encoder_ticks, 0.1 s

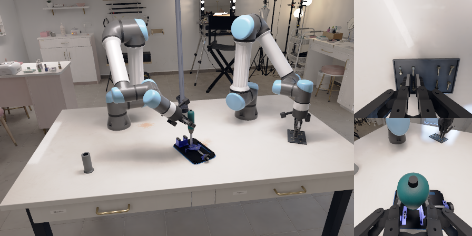R joints 13 9 118 114 43 -108, 416 -19 160, -32 67 -67, 91 43 0, 35. L joints -45 1 140 141 90 18, 404 580 43, 0 0 -100, -89 45 0, 10. Camera 1625 -211 785, -89 9 -44, 12 99 -3
2197,2153,3394,3348,2540,822,35,1533,2061,3638,3648,3075,2250,10

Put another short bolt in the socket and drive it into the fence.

2198,2156,3398,3357,2541,824,25,1533,2061,3638,3648,3075,2250,10
